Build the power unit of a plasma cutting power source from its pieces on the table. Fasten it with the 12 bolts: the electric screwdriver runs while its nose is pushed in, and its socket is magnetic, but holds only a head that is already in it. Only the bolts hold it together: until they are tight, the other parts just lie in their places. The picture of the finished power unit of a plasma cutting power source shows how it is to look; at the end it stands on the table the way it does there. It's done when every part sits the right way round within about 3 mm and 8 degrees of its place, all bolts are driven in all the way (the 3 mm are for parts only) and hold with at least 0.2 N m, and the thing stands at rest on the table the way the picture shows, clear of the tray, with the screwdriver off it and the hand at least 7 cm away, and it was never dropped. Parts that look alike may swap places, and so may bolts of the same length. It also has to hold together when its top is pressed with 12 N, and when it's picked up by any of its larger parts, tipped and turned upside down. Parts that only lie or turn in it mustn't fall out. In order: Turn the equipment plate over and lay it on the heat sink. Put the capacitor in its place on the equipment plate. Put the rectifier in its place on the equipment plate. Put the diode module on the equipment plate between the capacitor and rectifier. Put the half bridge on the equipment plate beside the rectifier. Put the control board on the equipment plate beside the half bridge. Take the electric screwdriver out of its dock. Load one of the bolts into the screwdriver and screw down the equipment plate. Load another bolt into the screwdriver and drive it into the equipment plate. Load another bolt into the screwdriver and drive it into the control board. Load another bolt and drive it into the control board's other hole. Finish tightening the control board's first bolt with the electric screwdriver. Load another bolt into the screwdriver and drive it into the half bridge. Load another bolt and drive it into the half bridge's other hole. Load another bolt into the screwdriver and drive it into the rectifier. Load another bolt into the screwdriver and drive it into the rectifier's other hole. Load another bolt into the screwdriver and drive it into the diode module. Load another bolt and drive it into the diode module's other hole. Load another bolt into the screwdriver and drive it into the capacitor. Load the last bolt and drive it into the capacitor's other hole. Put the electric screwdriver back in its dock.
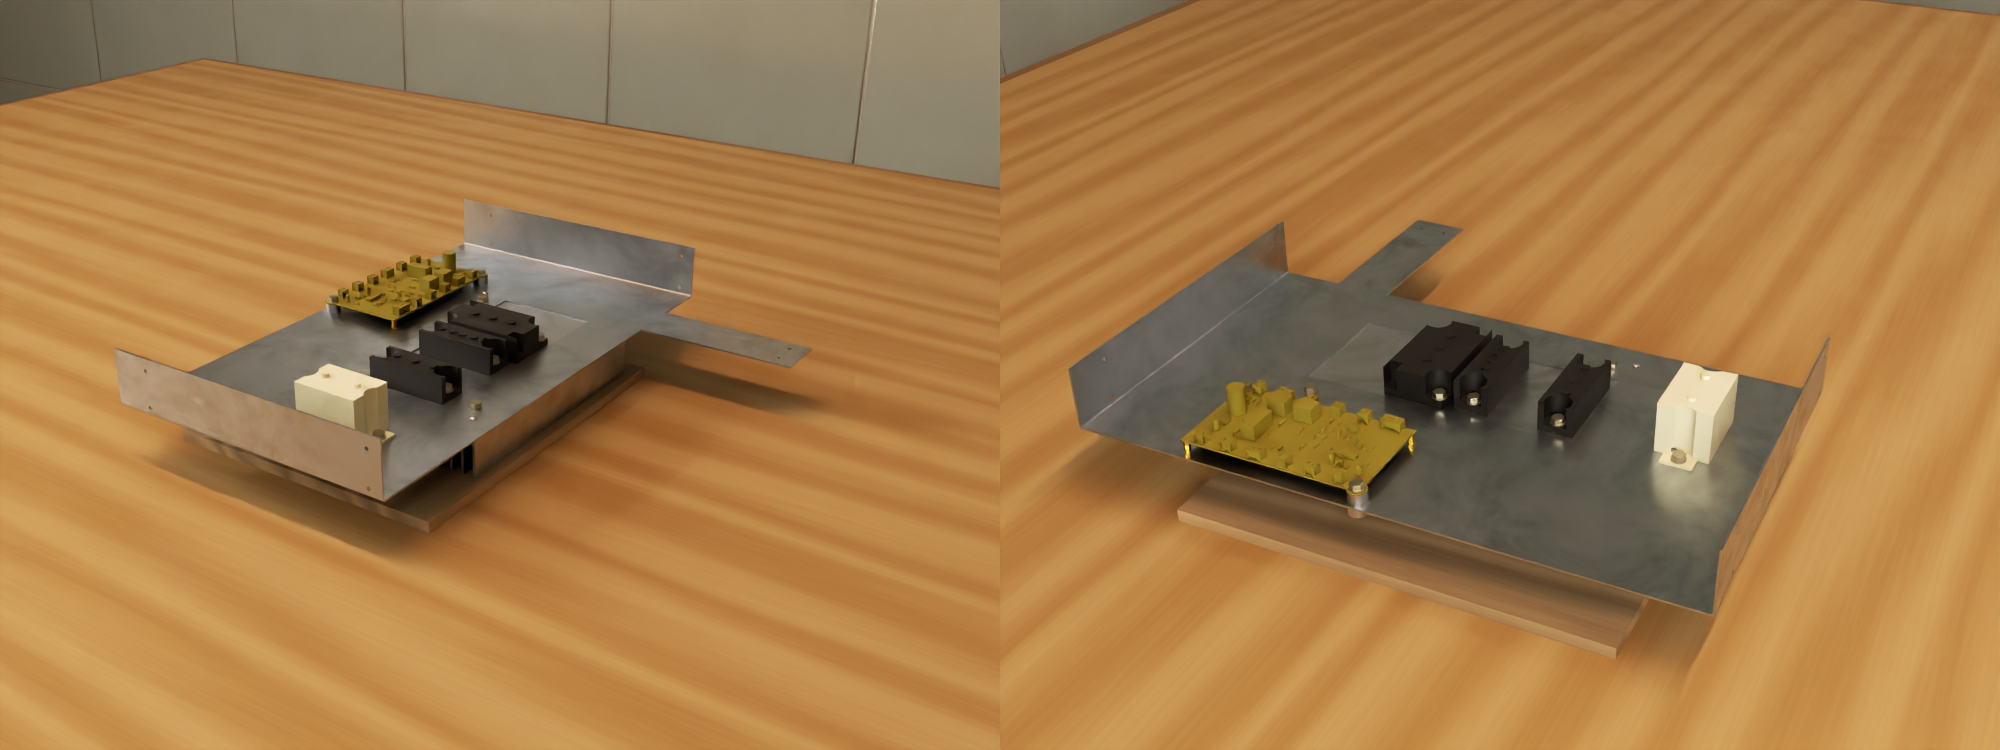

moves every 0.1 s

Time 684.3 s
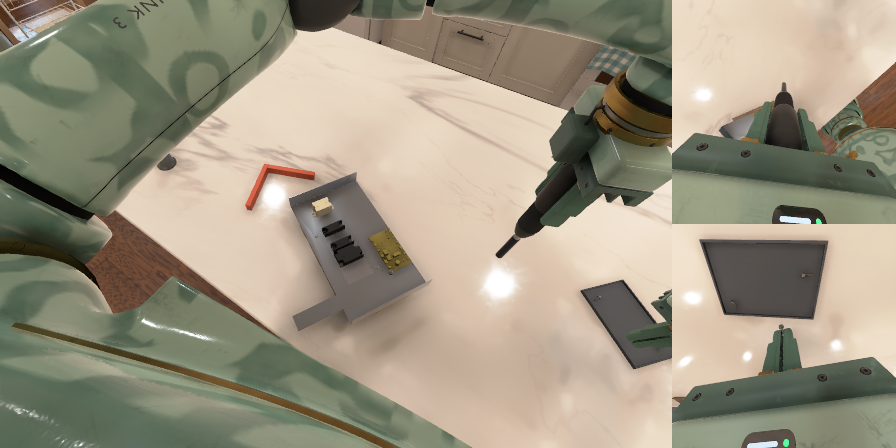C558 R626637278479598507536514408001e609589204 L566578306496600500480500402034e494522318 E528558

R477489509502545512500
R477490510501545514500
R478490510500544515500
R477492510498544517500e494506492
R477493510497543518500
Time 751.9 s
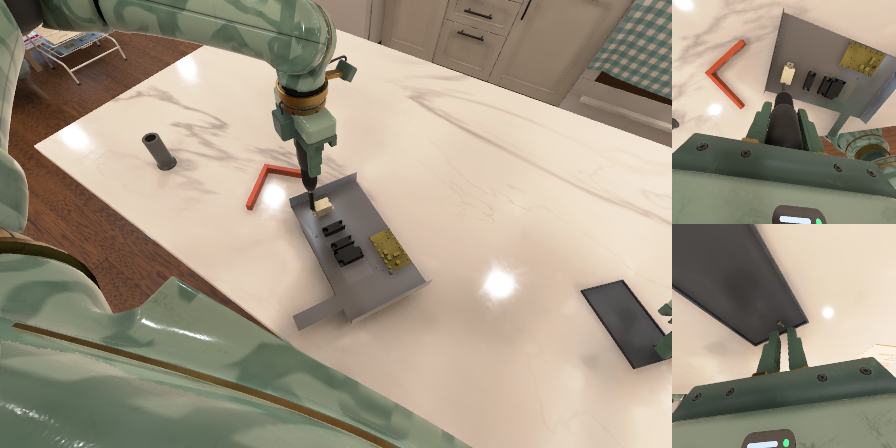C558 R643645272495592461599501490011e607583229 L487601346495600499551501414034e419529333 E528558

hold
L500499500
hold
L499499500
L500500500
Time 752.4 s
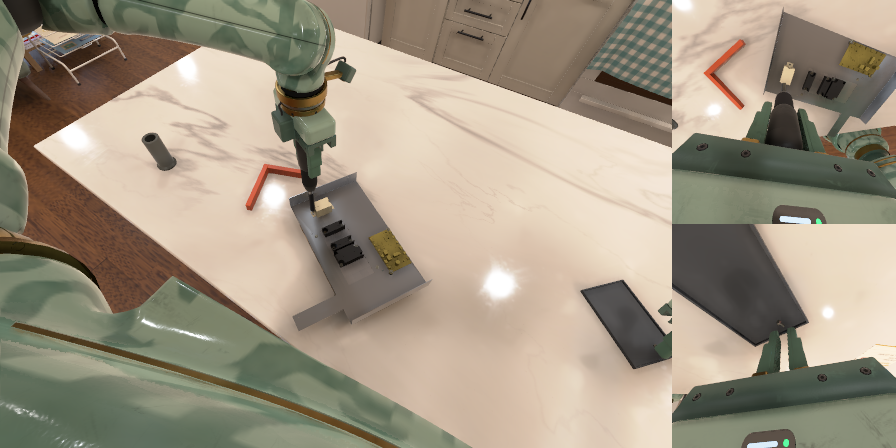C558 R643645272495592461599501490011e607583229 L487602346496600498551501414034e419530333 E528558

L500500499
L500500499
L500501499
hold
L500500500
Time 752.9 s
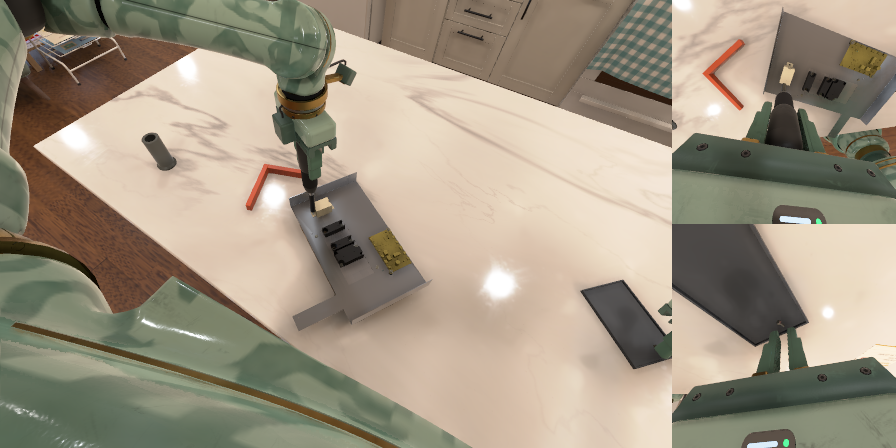C558 R643645272495592461599501490011e607583229 L487603346496600498551501414034e419530333 E528558

L499500500
L499501499
hold
L500500499
hold
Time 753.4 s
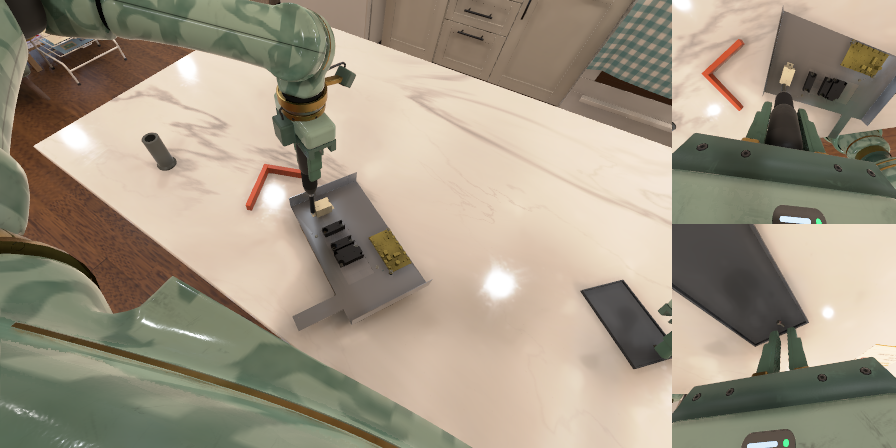C558 R643645272495592461599501490011e607583229 L487604346496600498551501414034e419531333 E528558

hold
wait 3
Le496518499
hold
L499500500
hold
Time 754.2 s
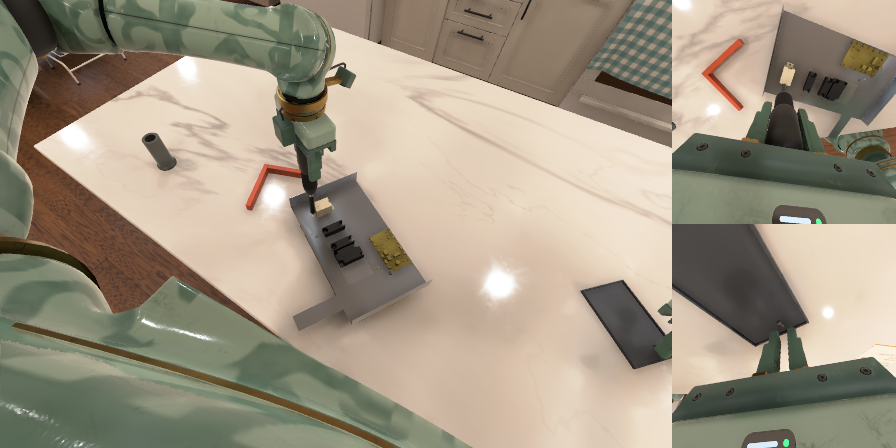C558 R643645272495592461599501490011e607583229 L487604346496600498551500414034e418536333 E528558

hold
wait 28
L500499500
L500500500
L500501499
hold
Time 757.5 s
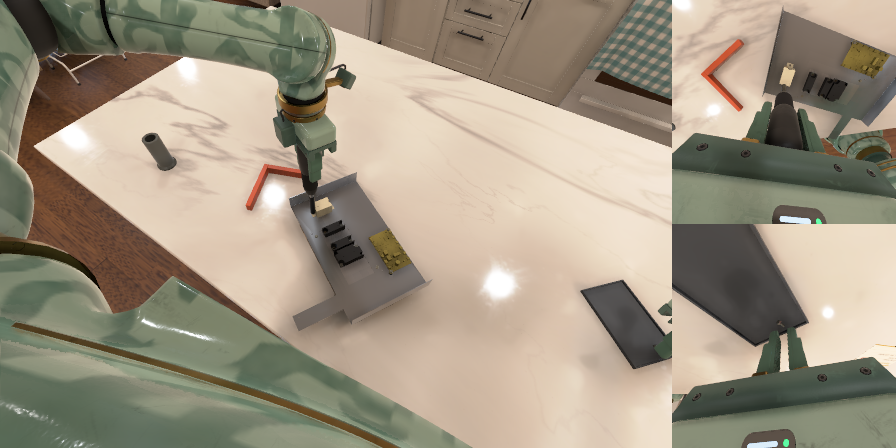C558 R643645272495592461599501490011e607583229 L487605346495600498551501414034e418536333 E528558

L500500499
hold
L499500500
hold
hold
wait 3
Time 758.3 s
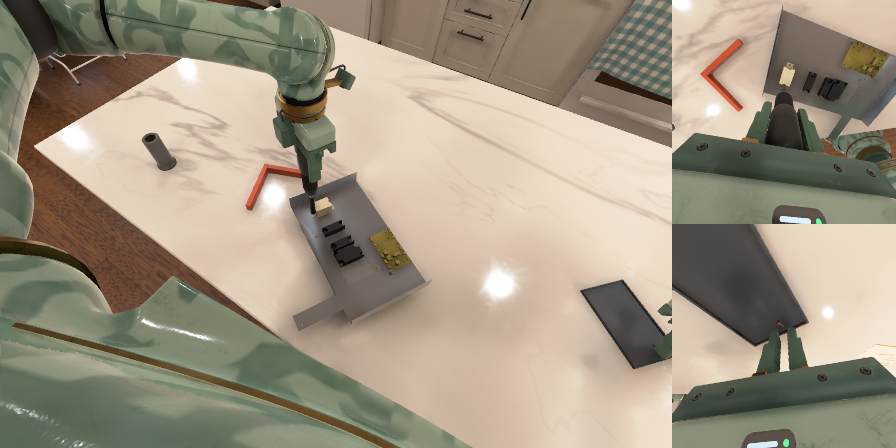C558 R643645272495592461599501490011e607583229 L487605346496600498551500414034e418536333 E528558

Le499507500
hold
hold
hold
hold
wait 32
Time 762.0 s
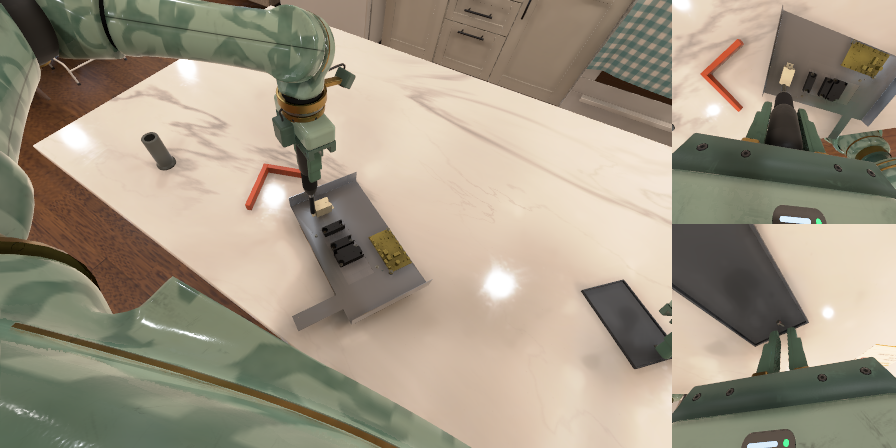C558 R643644272495592461599501490011e607583229 L487604346496600498551500414034e418537333 E528558

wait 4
L500501500
L500502500
hold
L500502499
hold
L499503500
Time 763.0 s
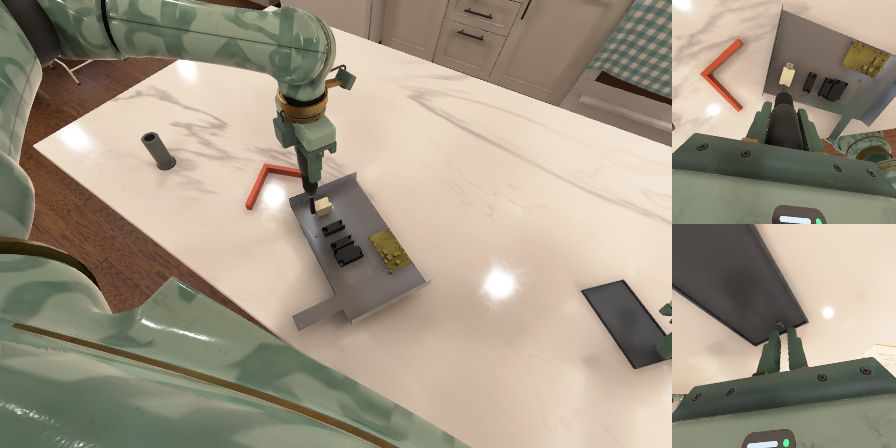C558 R643644272495592461599501490011e607583229 L487605346495600498551501414034e418537333 E528558

hold
hold
hold
hold
L500503499
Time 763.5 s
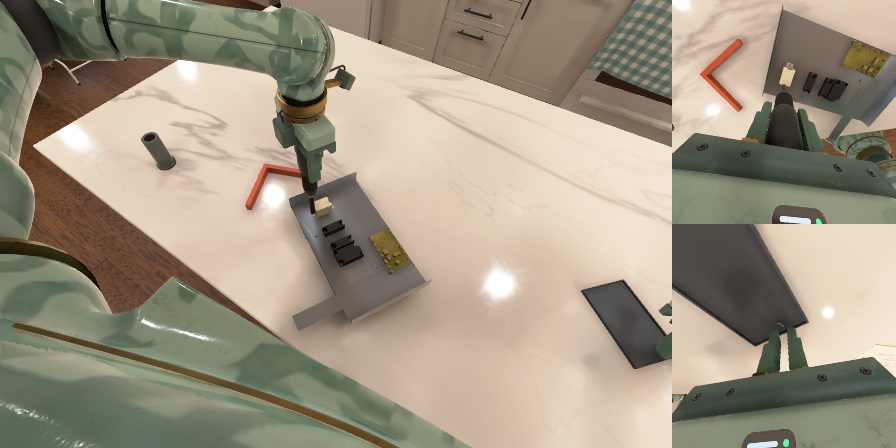C558 R643644272495592461599501490011e607583229 L487605346496600498551500414034e418538333 E528558

hold
hold
hold
hold
hold
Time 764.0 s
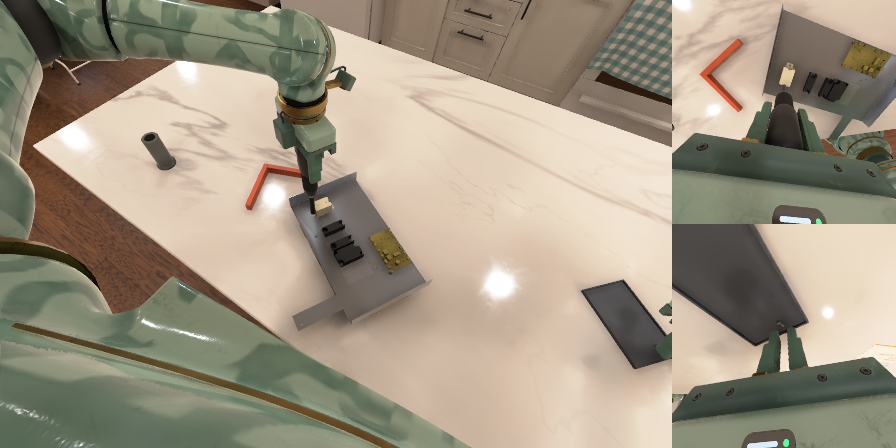C558 R643644272495592461599501490011e607583229 L487605346495600498551501414034e418538333 E528558

Le499507499
hold
L499503500
R500501501
R500503501500500499500
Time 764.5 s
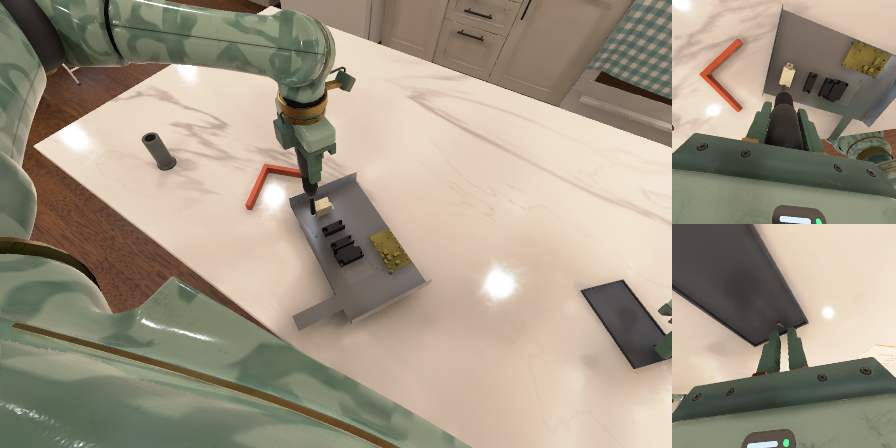C558 R643645273495592461599501489011e607583229 L487605346496600498551500414034e418539333 E528558

R500504500
R499504500 L500503500
R500504500
R500504500
hold
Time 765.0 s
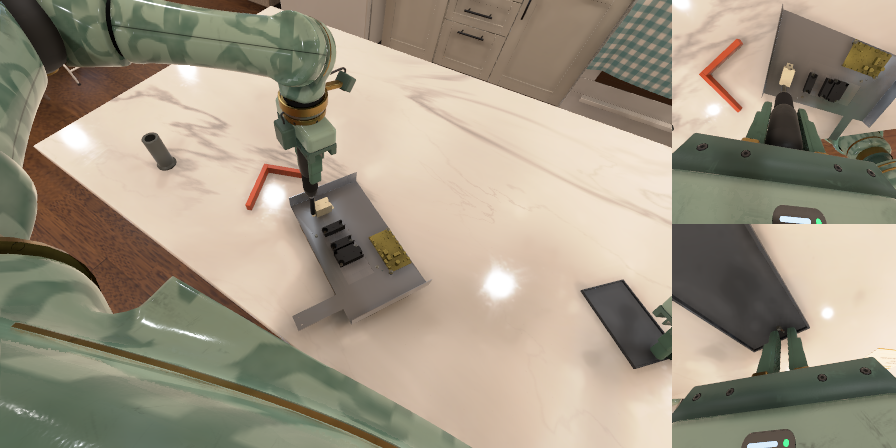C558 R643647272496592461599500490011e606583230 L487606346495600498551500414034e418540333 E528558

R499501500
R500500500500499500488 L499503499
hold
R500500500500500500500
hold
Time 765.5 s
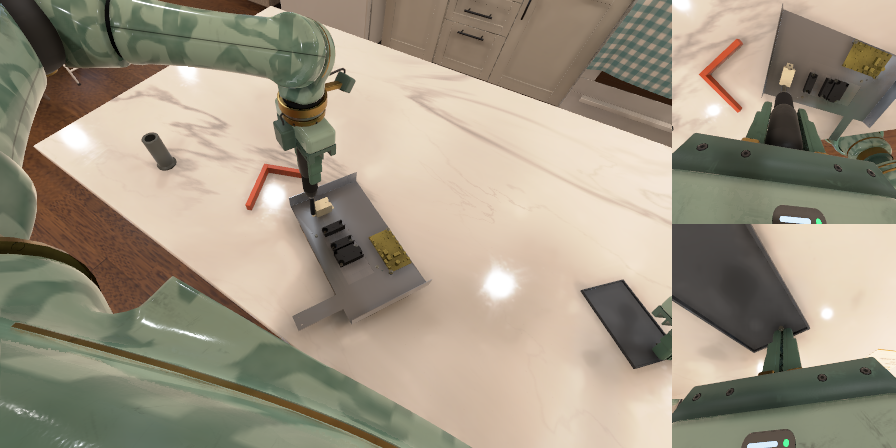C558 R643647272496592461600500490001e606583230 L487606346496600498551500414034e418540333 E528558

L500503500
R500500502
R500500503
R500501505
R501501507
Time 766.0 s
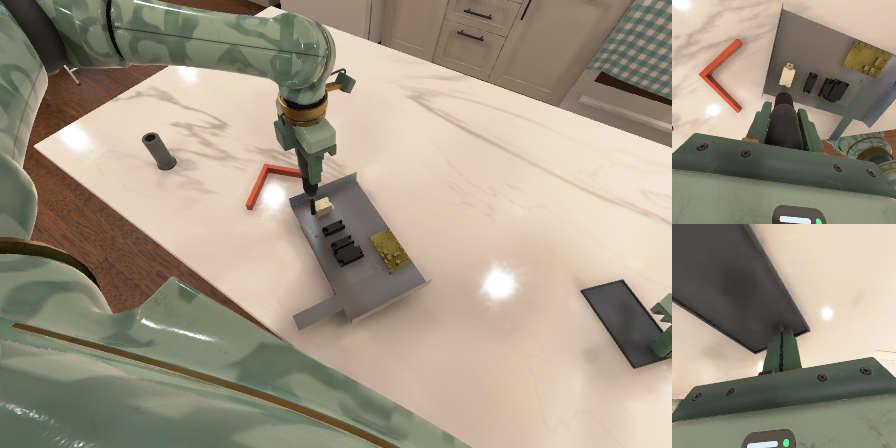C558 R643648274496592461600500490001e606582232 L487606346496600498551500414034e418540333 E528558

R501501506
R500501504500500500514 L500503500
R500501502500500500507
hold
hold
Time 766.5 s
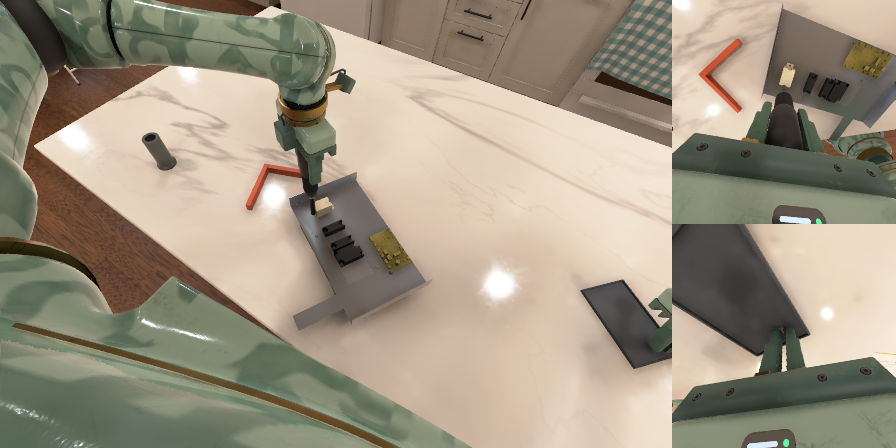C558 R643648276496592461600500490007e606581235 L487606346496600498551500414034e418540333 E528558

hold
R500500500
R500498500501500500500
R500496500505500499500
R500495500509500499500
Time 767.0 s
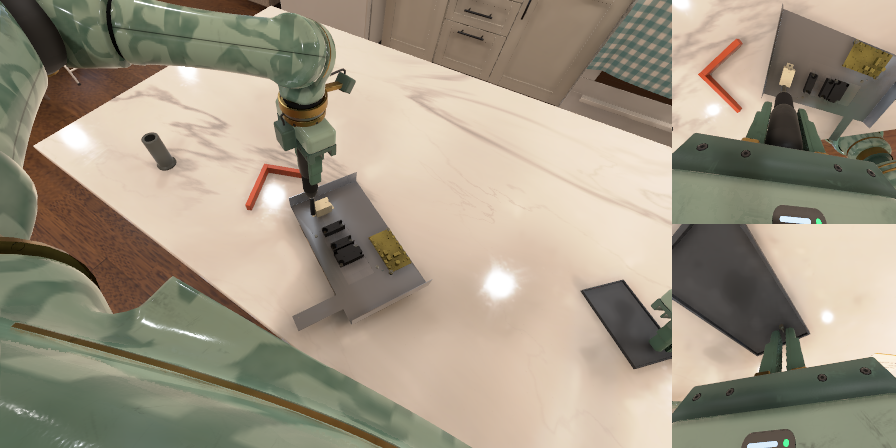C558 R643646276497594465600500490007e606582232 L487606346496600498551500414034e418540333 E528558

R500496499512500499500 L500503499
R499497499515500499500
R499498500513500499500
R500499500509500500500
R500499501
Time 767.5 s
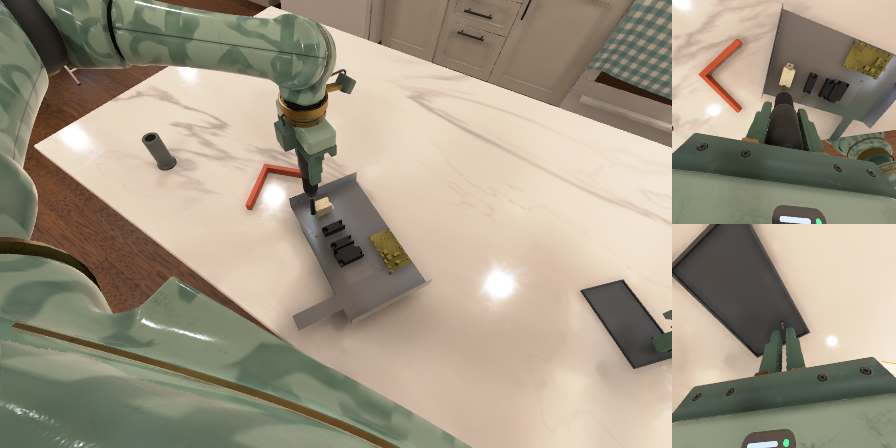C558 R643645275498599486600500490007e608587217 L487606346495600498551501414034e418540333 E528558

hold
hold
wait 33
L499502500
L499500500
L499497500
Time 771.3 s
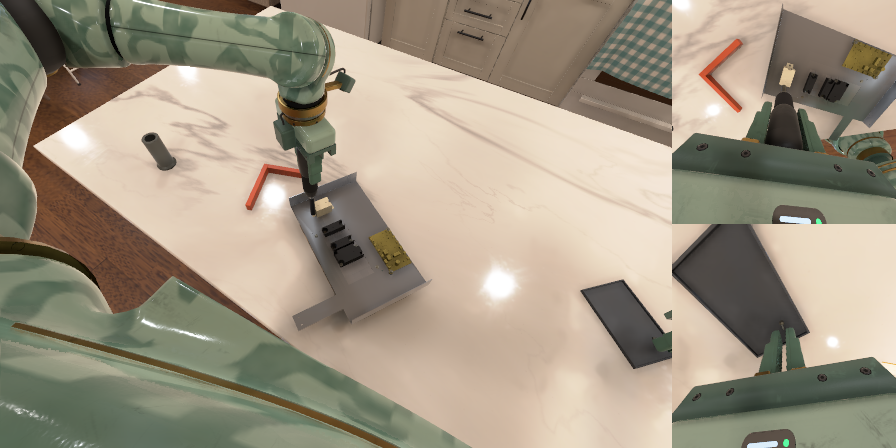C558 R643645275498599486600501490007e608587216 L487606346496600498551500414034e418540333 E528558

L500492500
L501485499
L505476498501501500500
L513474494500503500500
L525474489500506499500
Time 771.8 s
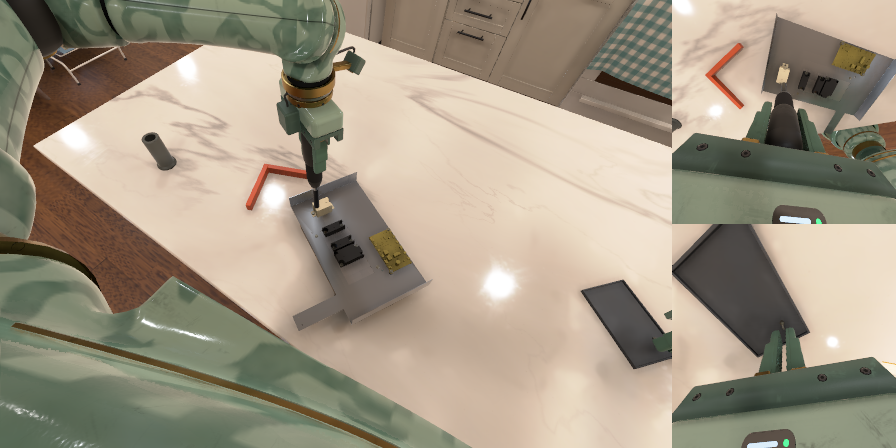C558 R643645275498599486600500490007e608587216 L491596344495600498548500412034e420535333 E528558

L534475484500509500500
L540477480500511500500
L543479478500512500500
L543481478500512499500
L542483478500512499500
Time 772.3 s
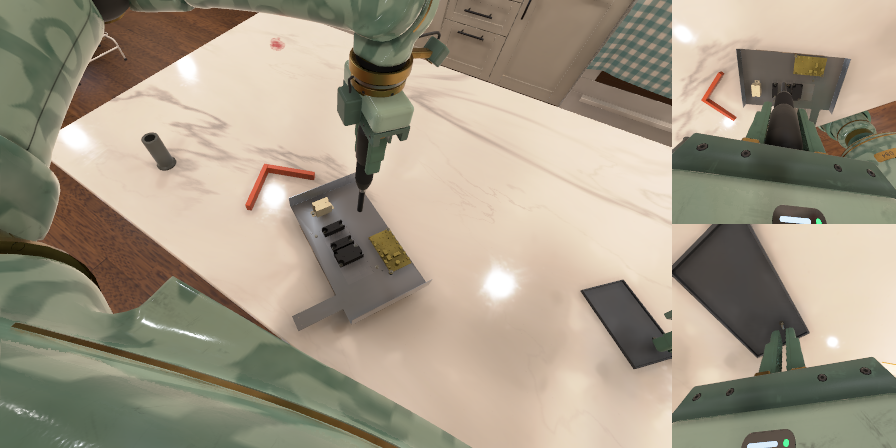C558 R643645275498599486600500490007e608587216 L513585333495600499528501404034e440528337 E528558

L542484476500512499500
L543485475500512500500
L543487476500512500500
L543490477500512499500
L543491477500512499500
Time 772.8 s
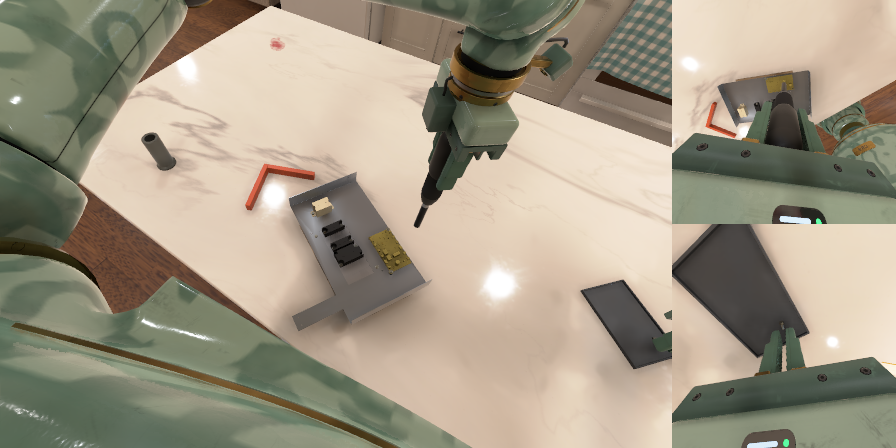C558 R643645275498599485600500490007e608587216 L538579320495600500506500400034e465524334 E528558

L544493477500512499500
L546495477500512499500
L544498479500511499500
L540498482500510499500
L532498485500509499500
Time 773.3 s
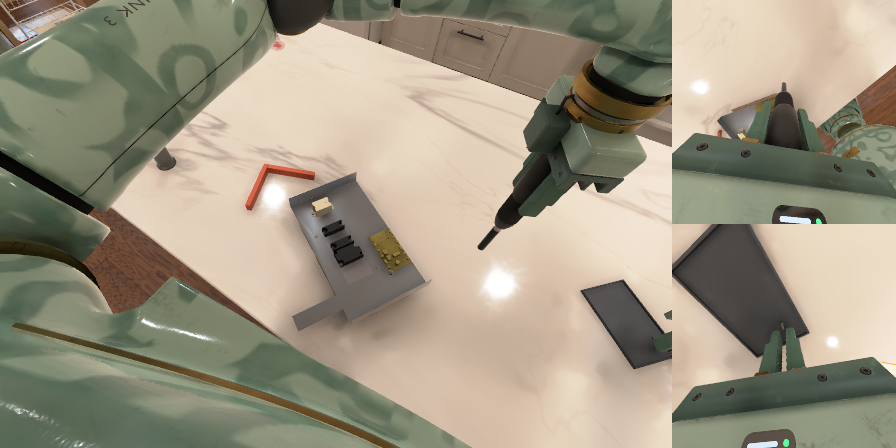C558 R643645275498599486600500490007e608587216 L562577308495600500485500401034e489524323 E528558

L521499489500506499500
L511499494501503499500
hold
hold
L499499500
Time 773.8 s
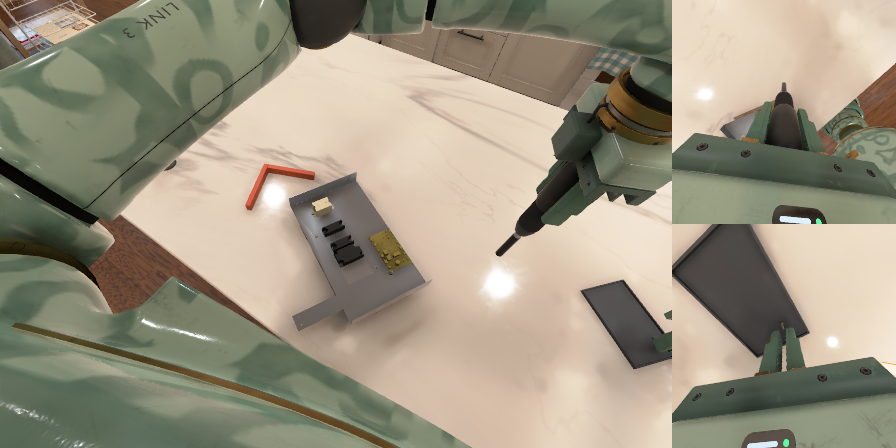C558 R643645275498599486600501490007e608587216 L566577306496600501480501402034e495525319 E528558

hold
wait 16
R499500499500502500500
R499500499500505500500
R499501500501507500500
R500503500501508500500
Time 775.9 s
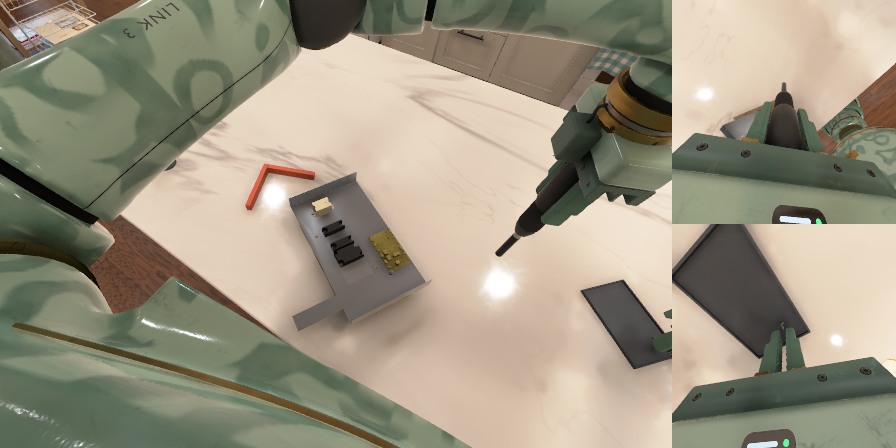C558 R643645275497599486599501484007e608587216 L566577306496600501480501402034e495525319 E528558

R500504499500506500500
R499504500500503500500
R499503500
R499503500
R500502500
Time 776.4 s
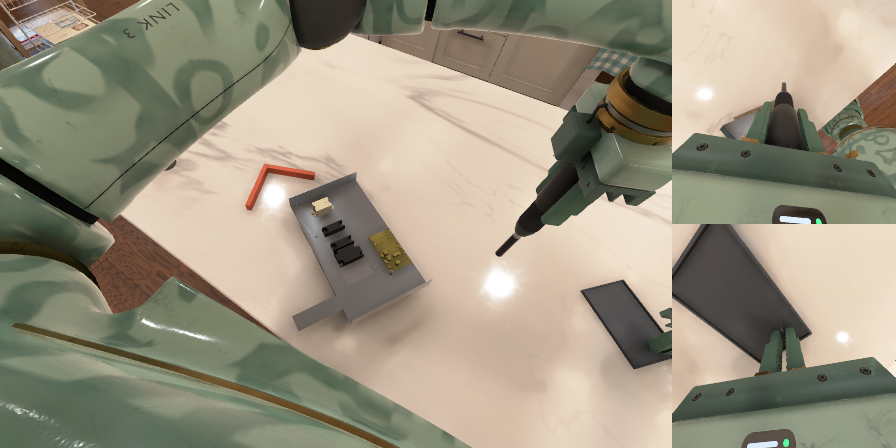C558 R643648275496599486598501478007e607588217 L566577306496600501480501402034e495525319 E528558

R500501500
R500501500500500500492
hold
hold
hold
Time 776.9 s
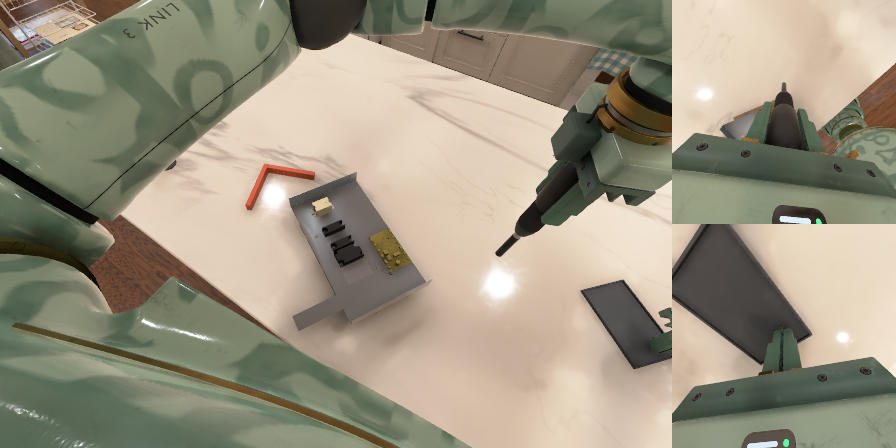C558 R643648276496599487598501478002e608588217 L566577306496600501480501402034e495525319 E528558

hold
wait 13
R499500499
R500497499
R499492500500502500500
R496485501501507501500
